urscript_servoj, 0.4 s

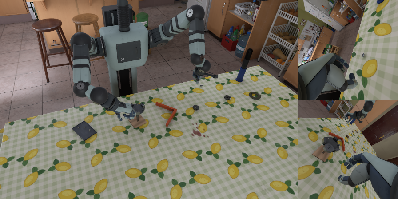R joints 129 8 -7 70 -62 -46 -48, 549 -140 155, -1 0 -100, 3 100 0, 30, tips 12 18 105, 20 61 106, 5 61 105, -8 34 56. L joints 142 23 4 113 59 -50 105, 323 373 71, -4 -13 -99, 89 -46 2, 12, tips 14 -22 91, 14 -57 92, 5 -37 62, -8 -34 55. Torso joints 606. Base. Camera 1208 -268 882, -69 26 -68, 34 94 1
servoj([2.2578, 0.1323, -0.1293, 1.2214, -1.0757, -0.8092, -0.8306]) # right
rq_move(159) # right
set_thumb([0.012, 0.018, 0.105]) # right
set_index([0.020, 0.061, 0.106]) # right
set_middle([0.005, 0.061, 0.105]) # right
set_ring([-0.008, 0.034, 0.056]) # right
servoj([2.4808, 0.4070, 0.0701, 1.9699, 1.0300, -0.8684, 1.8361]) # left
rq_move(217) # left
set_thumb([0.014, -0.022, 0.091]) # left
set_index([0.014, -0.057, 0.092]) # left
set_middle([0.005, -0.037, 0.062]) # left
set_ring([-0.008, -0.034, 0.055]) # left
set_torso([0.606])
set_base([0.000, 0.000, 0.0000])

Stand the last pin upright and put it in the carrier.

servoj([2.2567, 0.1329, -0.1286, 1.2196, -1.0756, -0.8104, -0.8300]) # right
rq_move(160) # right
set_thumb([0.012, 0.018, 0.104]) # right
set_middle([0.005, 0.060, 0.106]) # right
servoj([2.4456, 0.5684, -0.0488, 1.8512, 1.0408, -0.9276, 1.9196]) # left
set_thumb([0.014, -0.022, 0.090]) # left
set_index([0.015, -0.056, 0.091]) # left
set_middle([0.005, -0.037, 0.063]) # left
set_base([0.000, 0.000, 0.0003])
